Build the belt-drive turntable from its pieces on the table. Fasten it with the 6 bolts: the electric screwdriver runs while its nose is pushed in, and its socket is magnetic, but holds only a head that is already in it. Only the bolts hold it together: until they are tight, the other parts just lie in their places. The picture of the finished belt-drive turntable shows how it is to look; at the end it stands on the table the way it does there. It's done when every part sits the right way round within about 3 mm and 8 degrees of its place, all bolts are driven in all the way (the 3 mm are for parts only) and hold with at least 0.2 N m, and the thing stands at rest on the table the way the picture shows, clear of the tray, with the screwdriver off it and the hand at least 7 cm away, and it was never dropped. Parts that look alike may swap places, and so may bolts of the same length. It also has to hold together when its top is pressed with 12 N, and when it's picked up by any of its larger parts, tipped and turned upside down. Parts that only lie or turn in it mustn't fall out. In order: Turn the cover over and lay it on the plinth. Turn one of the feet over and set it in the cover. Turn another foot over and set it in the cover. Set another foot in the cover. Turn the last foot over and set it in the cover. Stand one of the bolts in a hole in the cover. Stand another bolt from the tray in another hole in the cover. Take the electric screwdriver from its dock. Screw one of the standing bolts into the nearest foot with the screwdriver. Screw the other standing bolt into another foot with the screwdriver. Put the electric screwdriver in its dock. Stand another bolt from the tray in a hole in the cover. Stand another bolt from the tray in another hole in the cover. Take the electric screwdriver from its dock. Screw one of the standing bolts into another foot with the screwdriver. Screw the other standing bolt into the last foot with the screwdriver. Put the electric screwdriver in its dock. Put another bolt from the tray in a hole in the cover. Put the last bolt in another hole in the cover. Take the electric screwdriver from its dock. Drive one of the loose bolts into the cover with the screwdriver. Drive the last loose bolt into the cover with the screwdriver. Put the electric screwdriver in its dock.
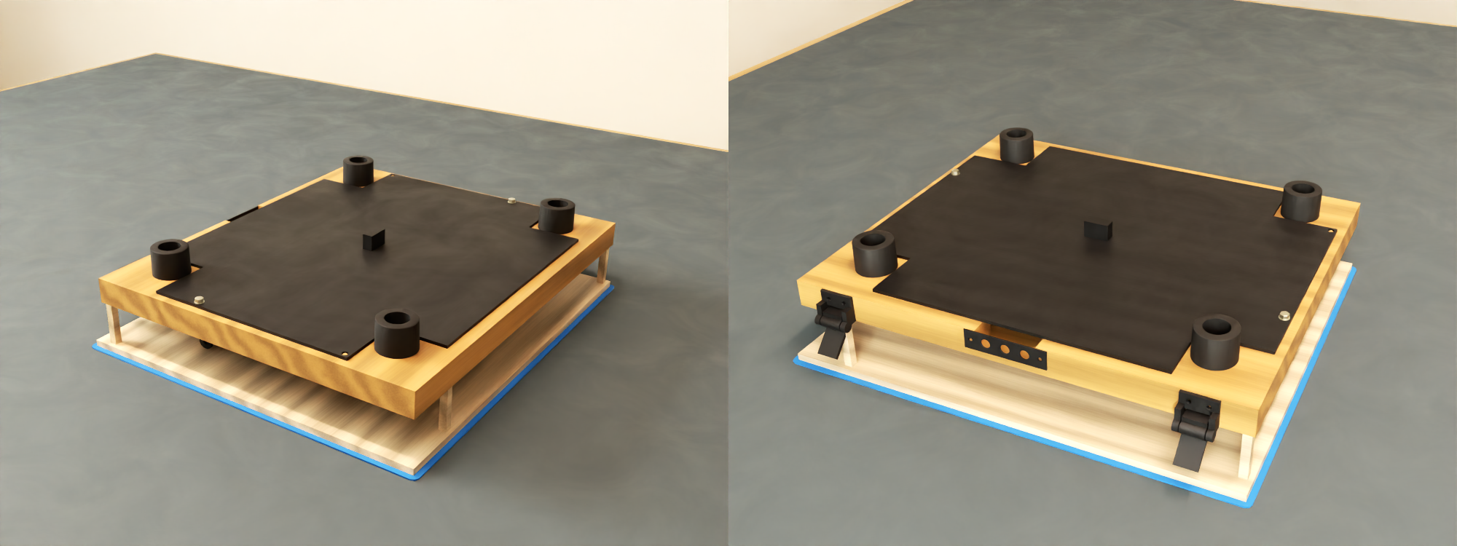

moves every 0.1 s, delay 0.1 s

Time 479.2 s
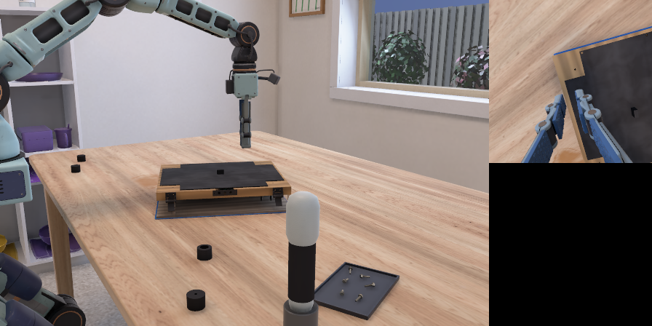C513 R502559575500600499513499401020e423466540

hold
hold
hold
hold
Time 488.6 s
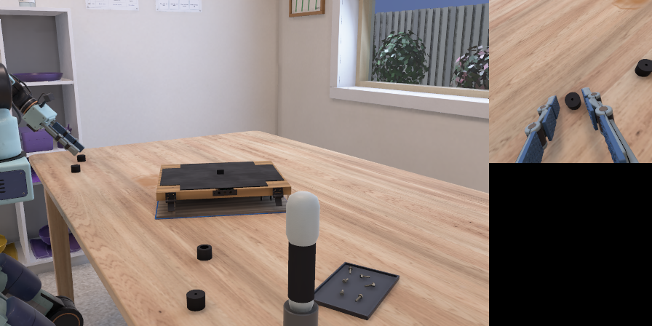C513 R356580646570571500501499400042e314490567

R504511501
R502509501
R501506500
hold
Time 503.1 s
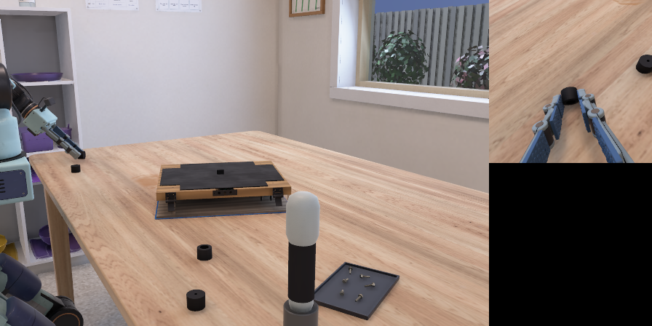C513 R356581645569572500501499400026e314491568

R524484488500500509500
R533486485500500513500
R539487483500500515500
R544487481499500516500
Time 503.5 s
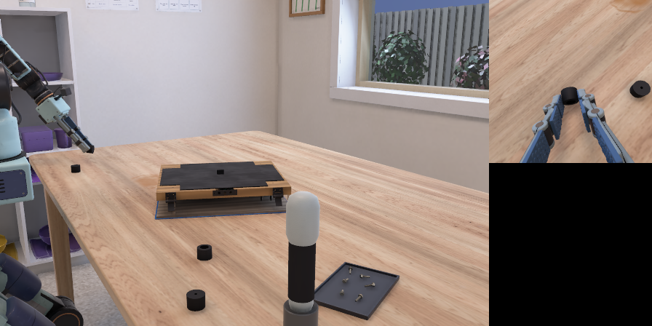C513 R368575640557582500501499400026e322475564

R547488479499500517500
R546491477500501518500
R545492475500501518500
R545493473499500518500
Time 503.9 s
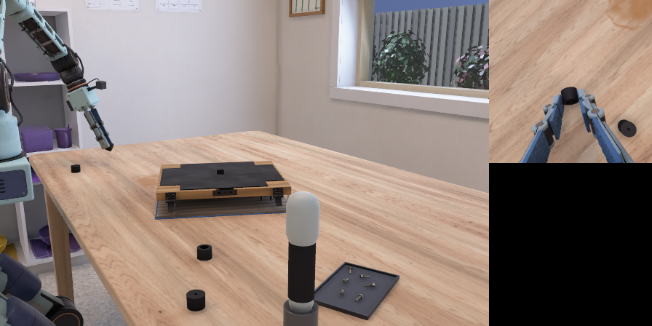C513 R389570630534594500501500400026e343456560

R545494471499500518500
R544496471500500518500
R543496471500500518500e549494488
R542496469499500518500
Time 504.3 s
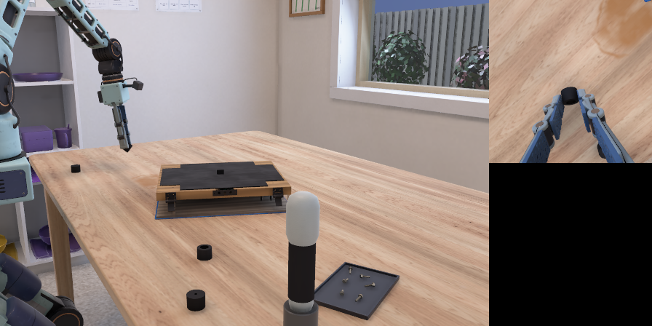C513 R408568617508600500501499400026e367447554

R539494468499500518500
R537494465500500518500
R535494462500500518500
R534495460499500518500
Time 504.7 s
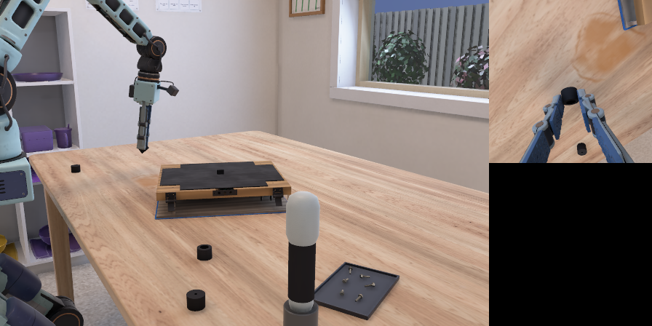C513 R425565603481598499501499400026e387447549

R534497460499500518500
R534499460500500518500
R532500461500500518500
R528500460499500517500
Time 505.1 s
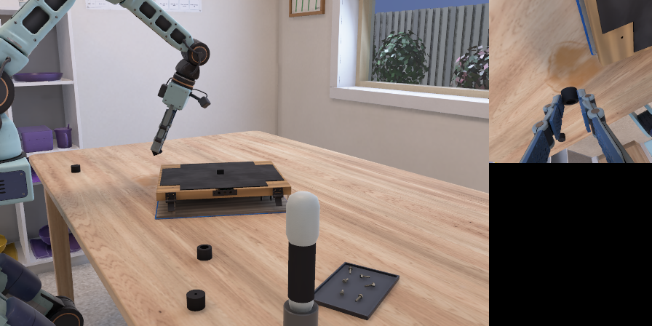C513 R440564585455589499502500400026e406454544

R526501460499500516500
R523501464500500514500
R520501470499500512500
R515503478499500509500
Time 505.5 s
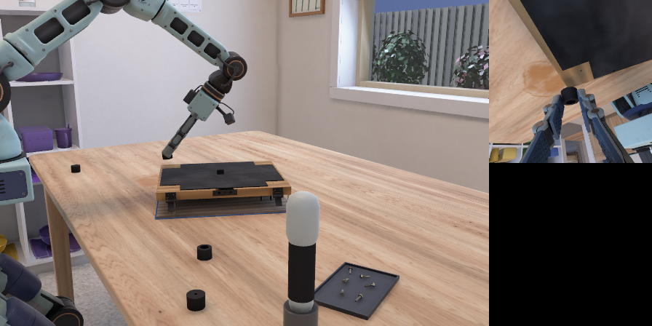C513 R451564569436576499501500400026e424465539

R511506485499500507500
R507508491500500504500
R503509496
hold
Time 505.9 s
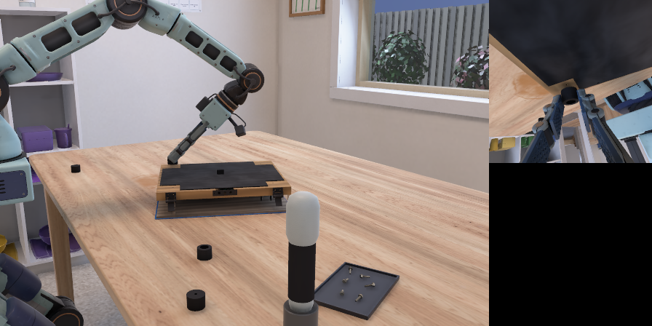C513 R455567563429570499501500400026e432474537

R500501500
hold
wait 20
R501501501
R502502502
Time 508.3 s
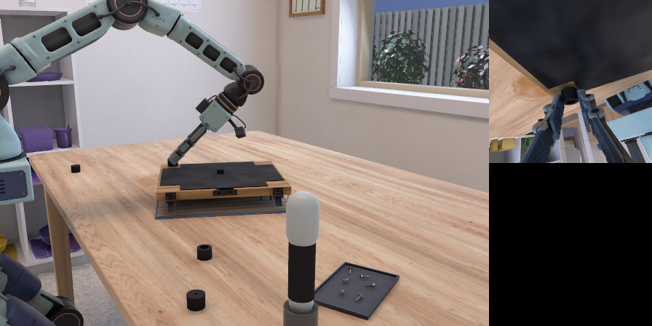C513 R455568563429571499501499400026e433475537

R502502502
R501502501
R500502500
R500502499
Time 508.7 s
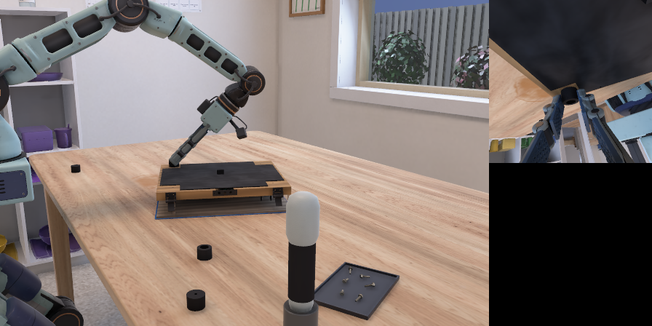C513 R456568563429571499501499400026e433476537

R500502499
R500502499
R500502500
R500500500
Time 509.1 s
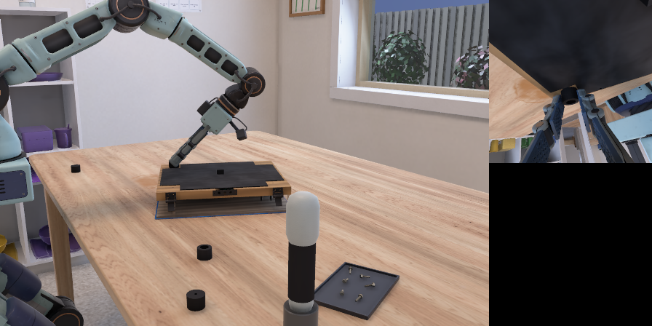C513 R456569563429570499501500400026e433476537

hold
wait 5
R500500500500500500514
R500500500500499501513
hold
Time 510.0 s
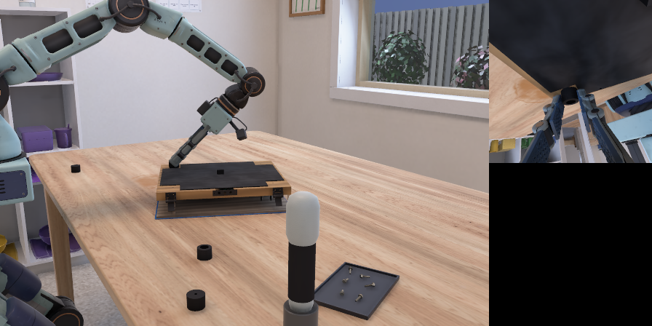C513 R456569563429571499501499400028e433476537

R500500500500500500500
hold
hold
hold
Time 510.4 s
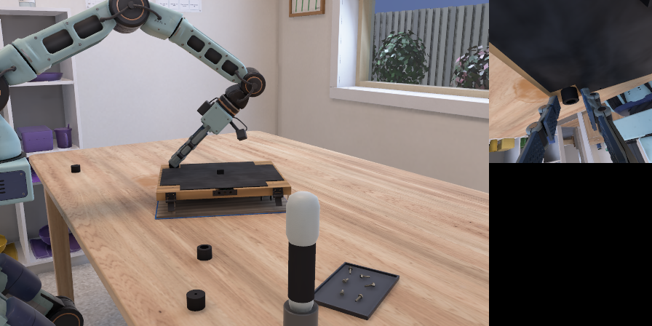C513 R456569563429570498502500400039e434476537

hold
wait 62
R499496500500500500503
R497488500500500499500
R493483501500500497500
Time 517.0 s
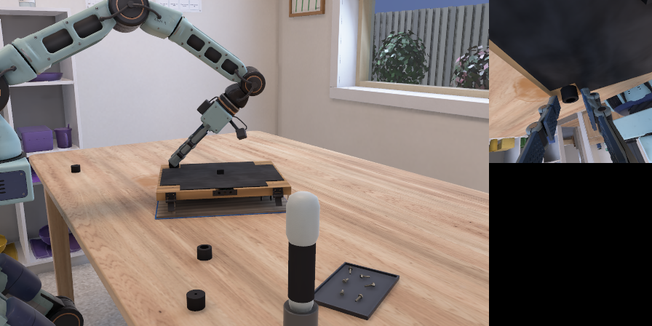C513 R456568563429570498502500400042e433476537

R486485503500500494500
R477488505500500490500
R469491506500500487500
R462492506500500485500
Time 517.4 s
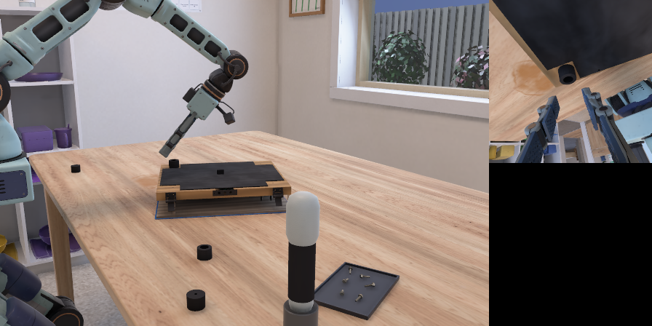C513 R448562565438578499501500400042e424463536

R456494506500500483500
R454496507499500481500
R456497508499500481500
R457498510500499482500
